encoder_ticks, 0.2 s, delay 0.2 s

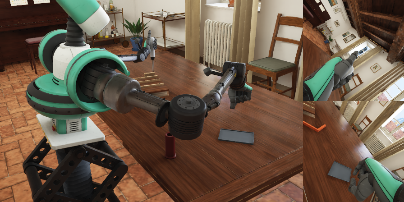R joints 72 65 -61 98 81 -60 0, 569 -278 183, 1 0 -100, 87 49 1, 2, tips 18 35 106, 18 59 108, 7 44 75, -10 40 66, -21 39 60. L joints 67 38 -45 25 76 28 75, 756 582 280, 95 -18 24, -15 -98 -12, 0, tips 69 -94 79, 21 -34 76, 5 -28 64, -10 -27 61, -26 -30 66. Torso joints 235. Base. Camera -230 -1033 706, 44 79 -41, 86 -50 -4
2872,2792,1350,3162,2964,1369,2044,2,18,35,106,18,59,108,7,44,75,-10,40,66,-21,39,60,2810,2486,1535,2336,2909,2369,2903,0,69,-94,79,21,-34,76,5,-28,64,-10,-27,61,-26,-30,66,235,0,0,2048

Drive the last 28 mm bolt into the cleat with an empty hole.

2874,2790,1350,3161,2963,1367,2045,2,17,34,106,18,59,108,7,44,75,-11,40,66,-21,39,59,2818,2475,1518,2307,2893,2378,2934,0,64,-95,80,21,-34,70,5,-31,59,-11,-28,57,-26,-31,61,234,0,0,2048
